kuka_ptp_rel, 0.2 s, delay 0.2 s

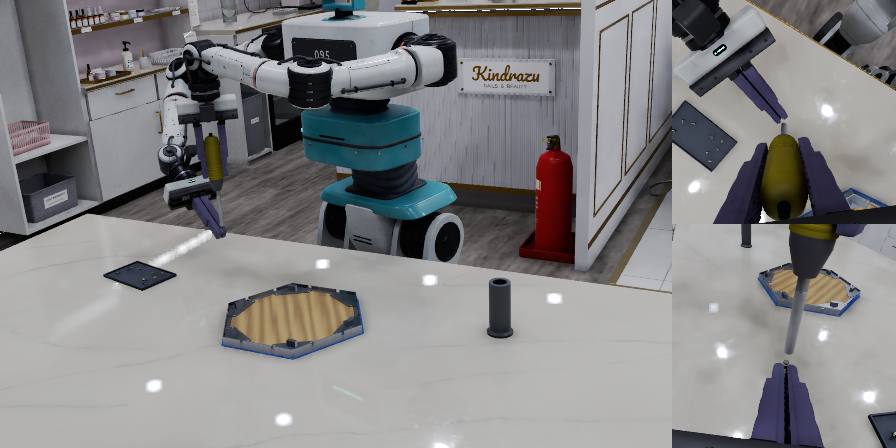R joints 61 70 -101 108 -29 29 -103, 384 -144 72, 16 85 -51, 98 -18 0, 2. L joints 89 -10 -80 77 87 -99 140, 388 -126 222, 0 0 -100, -80 60 0, 34. Torso joints 370. Base. Camera 1464 1359 721, -66 -68 -34, -70 71 -7

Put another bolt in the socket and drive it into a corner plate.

R: GRIP(0.0)
L: PTP_REL {A1 -0.32, A2 -0.40, A3 -0.29, A4 -0.29, A5 -0.30, A6 0.30, A7 0.08}
L: GRIP(23.9)
